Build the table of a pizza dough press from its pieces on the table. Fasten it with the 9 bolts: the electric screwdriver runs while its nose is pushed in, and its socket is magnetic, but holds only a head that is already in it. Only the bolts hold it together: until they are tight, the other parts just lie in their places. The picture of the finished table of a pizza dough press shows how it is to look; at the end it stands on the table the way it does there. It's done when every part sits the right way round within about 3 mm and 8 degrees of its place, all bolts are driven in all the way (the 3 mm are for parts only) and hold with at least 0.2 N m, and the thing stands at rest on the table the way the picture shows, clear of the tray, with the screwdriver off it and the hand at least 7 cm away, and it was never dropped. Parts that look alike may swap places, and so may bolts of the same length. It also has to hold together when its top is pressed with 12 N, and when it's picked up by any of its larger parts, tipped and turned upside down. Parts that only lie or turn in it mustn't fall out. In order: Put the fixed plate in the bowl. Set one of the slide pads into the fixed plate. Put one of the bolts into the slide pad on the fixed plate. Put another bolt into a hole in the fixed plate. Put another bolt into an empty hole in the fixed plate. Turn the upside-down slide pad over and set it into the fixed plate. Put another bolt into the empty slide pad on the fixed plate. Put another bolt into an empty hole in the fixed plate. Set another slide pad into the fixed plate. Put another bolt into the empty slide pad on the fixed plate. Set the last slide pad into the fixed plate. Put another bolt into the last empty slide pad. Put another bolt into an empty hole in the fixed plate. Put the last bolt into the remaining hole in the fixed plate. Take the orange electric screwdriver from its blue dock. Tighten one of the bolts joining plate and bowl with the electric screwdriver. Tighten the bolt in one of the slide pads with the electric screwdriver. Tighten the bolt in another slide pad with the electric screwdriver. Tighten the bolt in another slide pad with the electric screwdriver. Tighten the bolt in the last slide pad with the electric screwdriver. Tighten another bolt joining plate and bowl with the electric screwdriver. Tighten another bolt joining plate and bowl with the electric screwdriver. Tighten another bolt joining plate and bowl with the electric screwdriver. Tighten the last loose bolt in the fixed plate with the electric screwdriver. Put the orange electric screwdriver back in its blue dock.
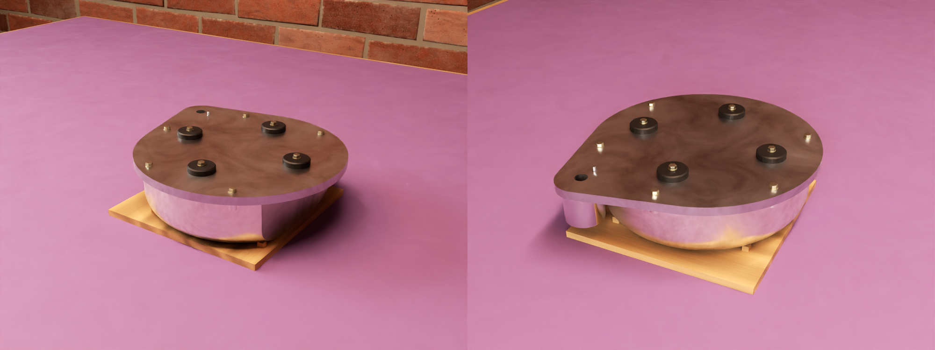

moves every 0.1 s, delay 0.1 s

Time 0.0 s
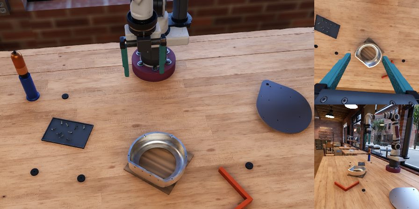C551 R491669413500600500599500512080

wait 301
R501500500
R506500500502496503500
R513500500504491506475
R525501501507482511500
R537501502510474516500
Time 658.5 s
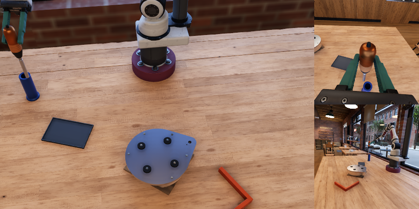C551 R389676453495549413400500505035

R494503506
hold
hold
hold
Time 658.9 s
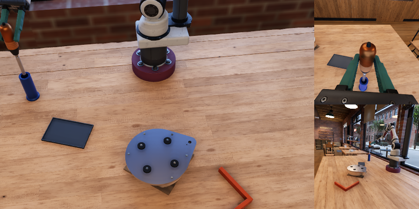C551 R387677455493549413400500508035

hold
hold
hold
R500500500499500500500
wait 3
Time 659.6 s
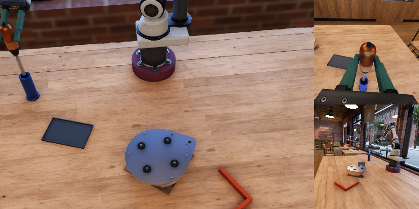C551 R387677455493548413400500508035

R500499500
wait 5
R500503500
R500507500
R499513500
R499518500
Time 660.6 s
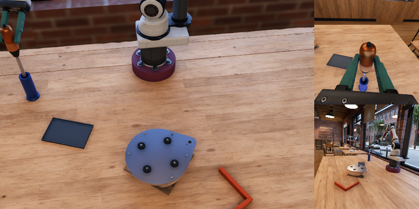C551 R387680455493548413400500508035

R499524500
R500528501
R500530501
R501530501
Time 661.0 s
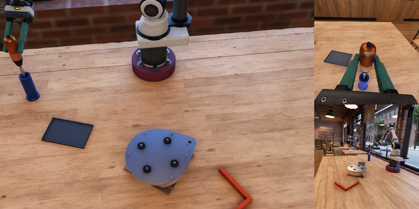C551 R387691455493548412400500508035

R501528500
R501524500
R500519500
R500513501
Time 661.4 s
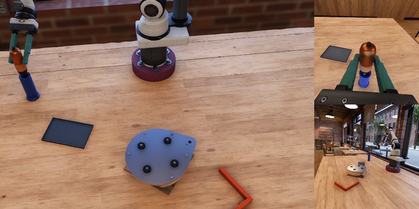C551 R387702455493548412400500508035

R500508501
R500505501
hold
R501502499500500499525
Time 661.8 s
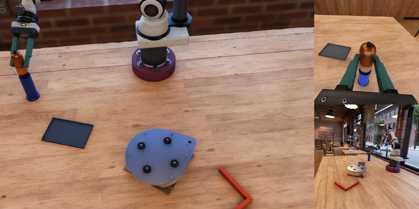C551 R386704455492548412400499508035

hold
hold
hold
hold
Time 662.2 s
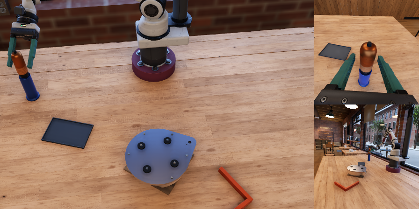C551 R387705455493548412400500508060

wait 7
R500499502
R499497506
R499493512
R501489520
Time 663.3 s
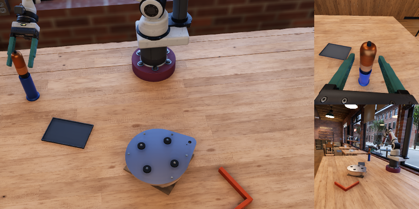C551 R387704456493548413400500508060

R503484525
R503478523
R502475517
R501477510
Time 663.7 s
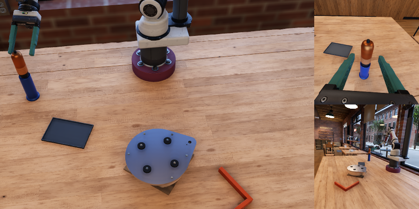C551 R388696466492548413400500509060

R500482504
R500490500
hold
R500499500
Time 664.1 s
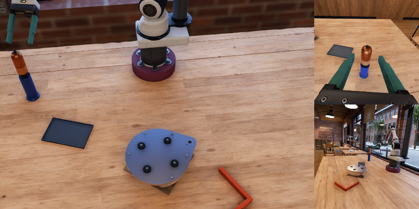C551 R388690468493548413400500508060

hold
hold
hold
hold
